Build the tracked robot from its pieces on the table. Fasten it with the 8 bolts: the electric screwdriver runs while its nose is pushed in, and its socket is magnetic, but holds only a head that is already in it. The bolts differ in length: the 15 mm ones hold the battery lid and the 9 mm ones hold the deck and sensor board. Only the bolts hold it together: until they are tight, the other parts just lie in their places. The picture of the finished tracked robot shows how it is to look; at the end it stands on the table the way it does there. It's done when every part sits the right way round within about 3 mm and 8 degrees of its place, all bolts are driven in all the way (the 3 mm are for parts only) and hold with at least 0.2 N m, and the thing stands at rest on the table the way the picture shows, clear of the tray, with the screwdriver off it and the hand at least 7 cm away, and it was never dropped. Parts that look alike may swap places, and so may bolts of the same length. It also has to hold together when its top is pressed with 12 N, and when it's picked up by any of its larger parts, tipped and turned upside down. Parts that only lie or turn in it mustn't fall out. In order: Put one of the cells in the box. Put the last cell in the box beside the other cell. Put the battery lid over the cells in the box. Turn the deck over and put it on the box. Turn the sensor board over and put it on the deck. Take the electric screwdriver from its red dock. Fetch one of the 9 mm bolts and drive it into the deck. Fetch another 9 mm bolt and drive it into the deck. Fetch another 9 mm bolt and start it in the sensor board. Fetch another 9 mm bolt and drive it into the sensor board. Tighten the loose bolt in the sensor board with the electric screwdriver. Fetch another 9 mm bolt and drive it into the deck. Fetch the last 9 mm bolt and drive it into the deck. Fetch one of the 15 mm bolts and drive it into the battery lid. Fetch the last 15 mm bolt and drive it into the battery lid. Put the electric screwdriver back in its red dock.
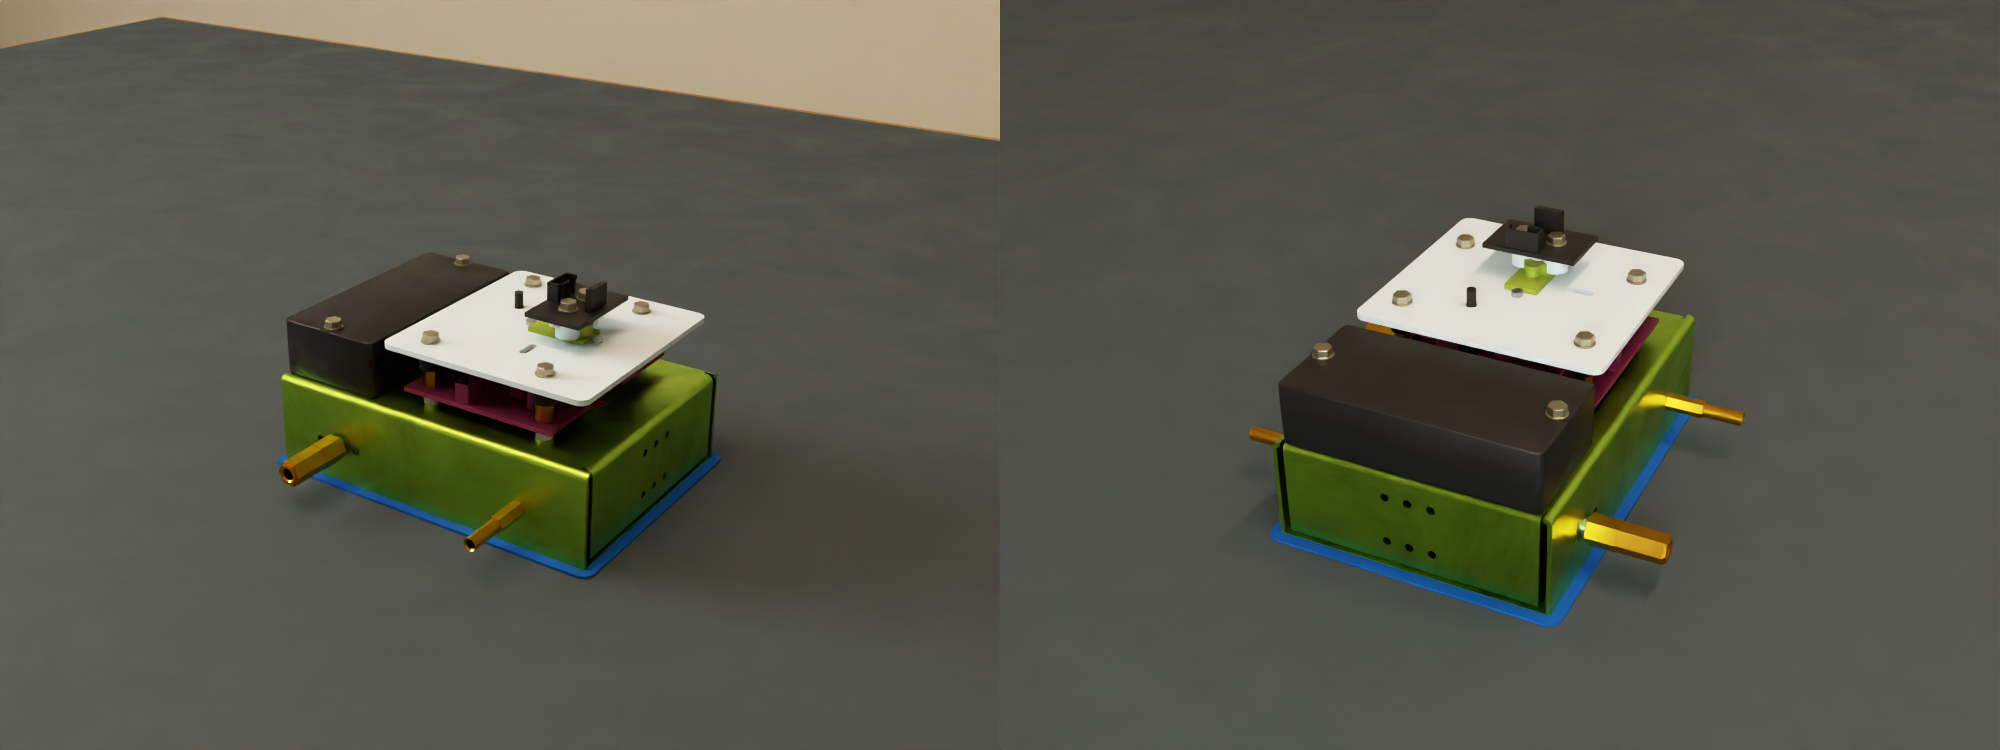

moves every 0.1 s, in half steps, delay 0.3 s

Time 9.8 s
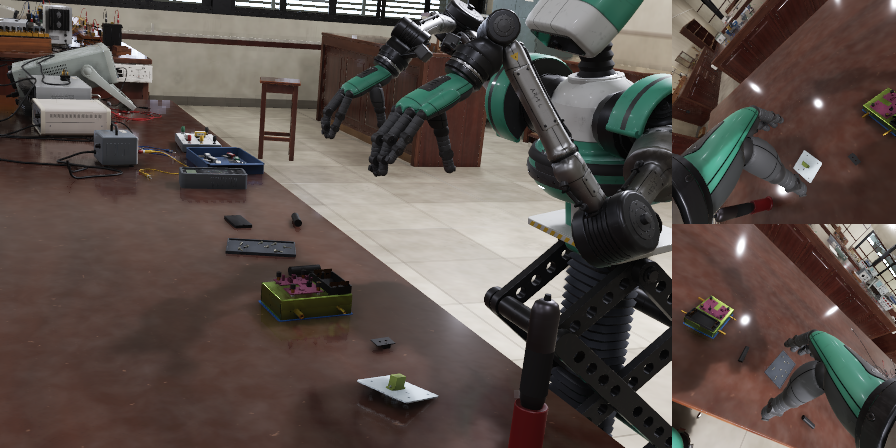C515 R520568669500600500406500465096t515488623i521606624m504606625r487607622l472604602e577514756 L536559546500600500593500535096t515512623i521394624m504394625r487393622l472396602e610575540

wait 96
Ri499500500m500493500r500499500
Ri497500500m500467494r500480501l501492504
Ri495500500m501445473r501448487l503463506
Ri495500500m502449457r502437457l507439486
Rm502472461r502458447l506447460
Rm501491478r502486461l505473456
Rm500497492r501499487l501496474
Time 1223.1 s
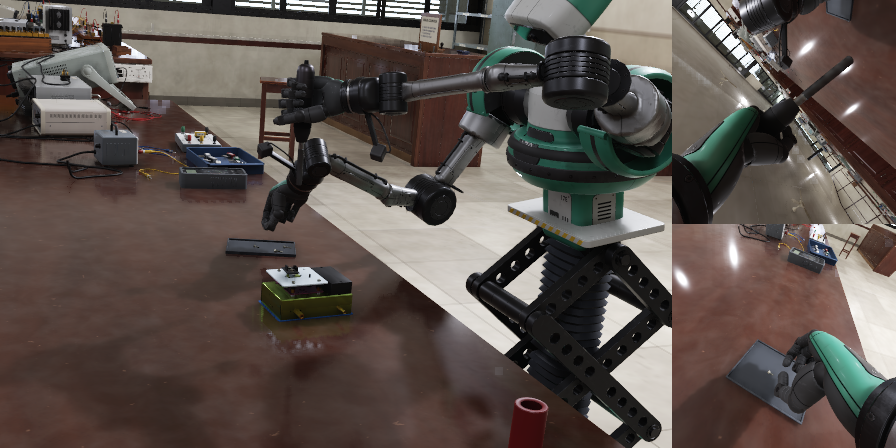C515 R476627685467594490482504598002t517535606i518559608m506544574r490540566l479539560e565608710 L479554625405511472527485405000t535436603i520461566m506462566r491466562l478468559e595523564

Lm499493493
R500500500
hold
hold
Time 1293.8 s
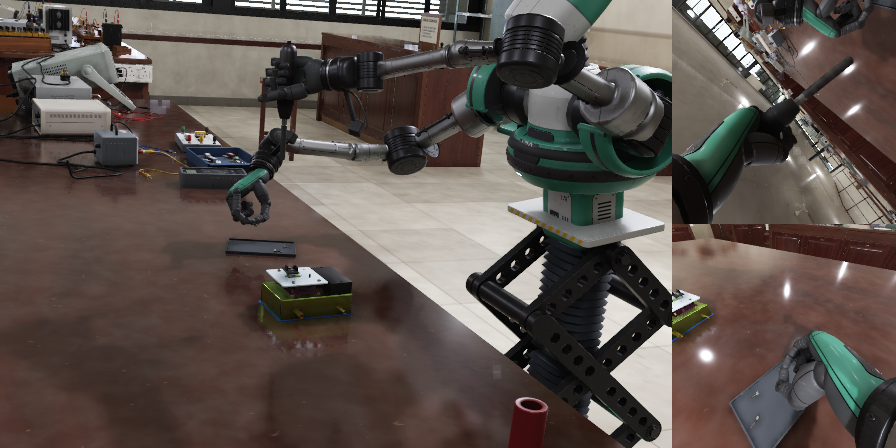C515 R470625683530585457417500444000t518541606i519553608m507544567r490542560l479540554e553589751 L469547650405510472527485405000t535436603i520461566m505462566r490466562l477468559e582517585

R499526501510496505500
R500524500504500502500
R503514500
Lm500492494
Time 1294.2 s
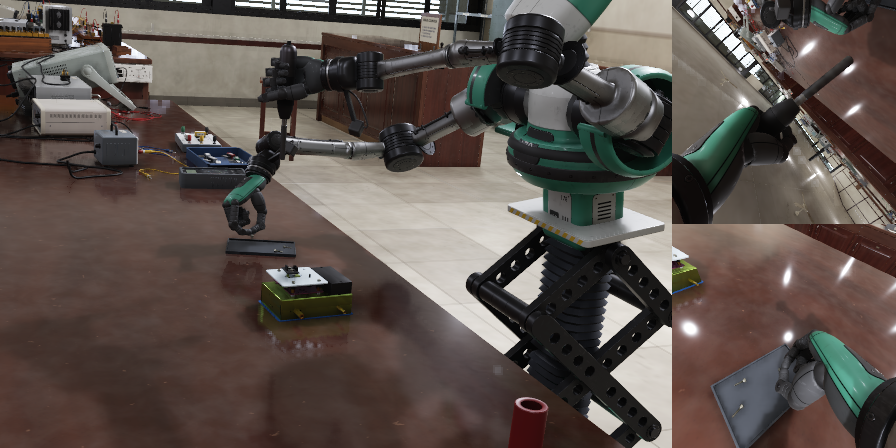C515 R468632686525594476421505439000t518541606i519553608m507544567r490542560l479540554e550587749 L469547650405510472527485405000t535436603i520461566m505462566r491466562l478468559e582517585

hold
hold
hold
R500502500 Lr499492492
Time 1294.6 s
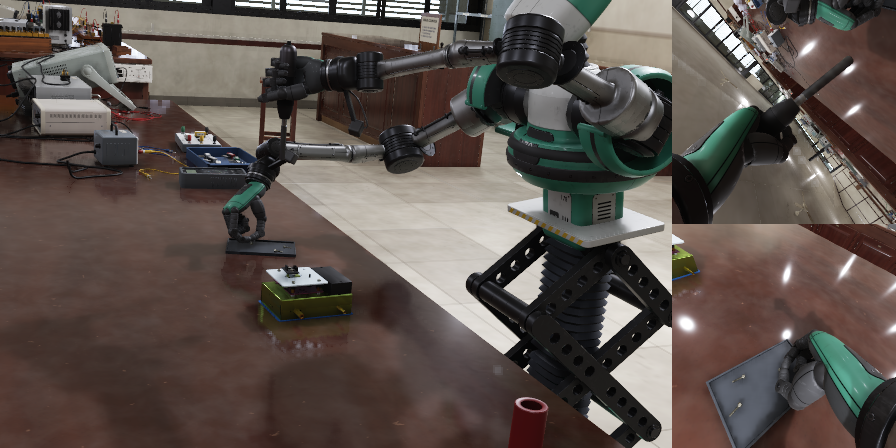C515 R469635686525594477421506439000t518540606i519553608m507544567r490542560l479540554e551588749 L469547650405510472527485405000t535436603i520461566m505462566r491466562l478468559e582517585

R500506500
R501508499
R503508500
R501506501
R500498500 Lr498492493
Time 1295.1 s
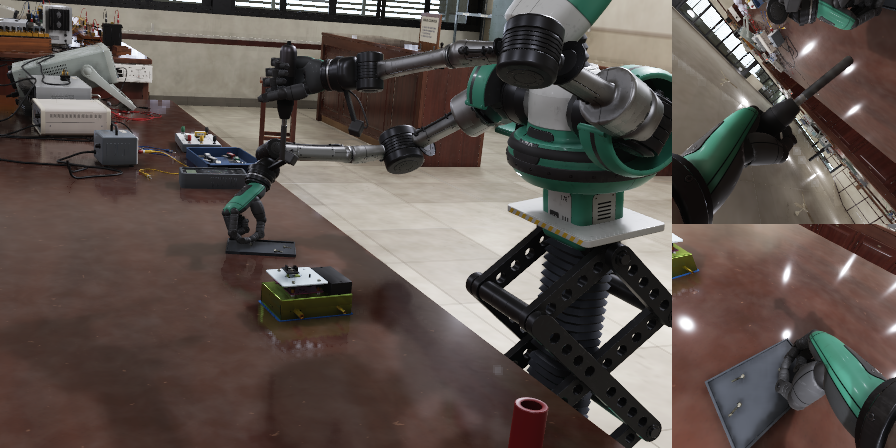C515 R468636686525594477421506439000t518540606i519553608m507544567r490542560l479540554e551588748 L469547650405510472527485405000t535436603i520461566m506462566r491466562l478468559e582517585

hold
hold
hold
hold
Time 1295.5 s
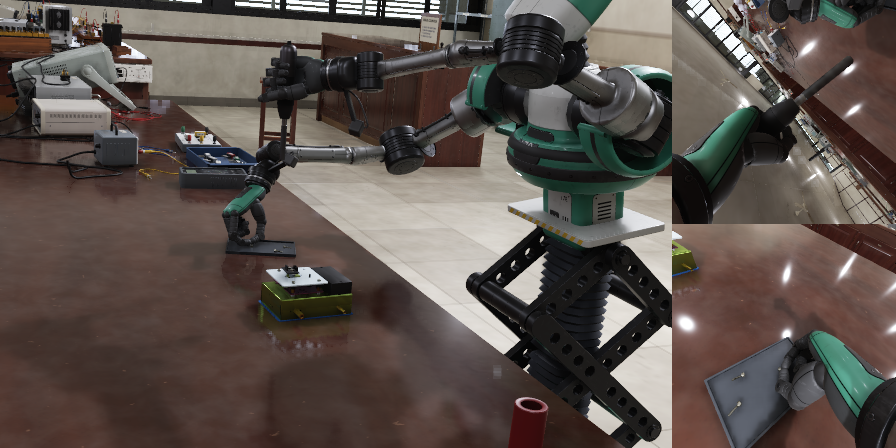C515 R469636686525594477421506439000t518540606i519552608m507544567r490542560l479540554e551588748 L470547650405510472527485405000t535436603i520461566m506462566r490466562l478468559e582517585

Lr499492493l500490489
hold
Ri500499499
Rt500501500i500499500
Rt500499500i500501500
Rt500498500i500502500
Rt500497500i500503500
Rt500493500i499508500m500500502r500500502l500500502
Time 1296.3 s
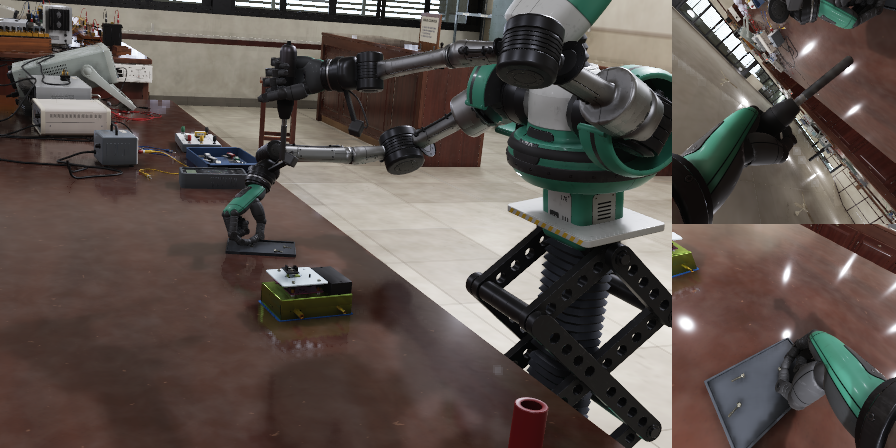C515 R468636686525594477421506439000t518540607i519553608m507544567r490542560l479540554e551588748 L469547650405510472527485405000t535436603i520461566m506462566r490466562l478468559e582517585

Rt500493500i499508500m500499505 Lr500492493
Rm499500505
Rm499500504r500500502l500500502
Rm500500503 Lm500493493
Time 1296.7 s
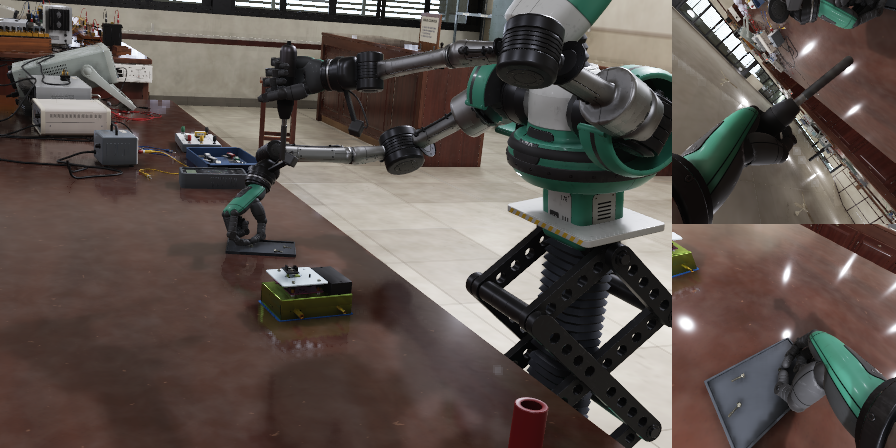C515 R468636686525594477421506439001t518536606i519558608m507544568r490542561l479540555e551588748 L469547650405510472527485405000t535436603i520461566m506462566r490466562l478468559e582517585

Rm500500502r500500502l500500502 Li500494492
hold
Rr500499501l500499501 Ll500491488
Rr500499501 Lr499492493
Rr500499502l500499501
Rt500501500i500499500
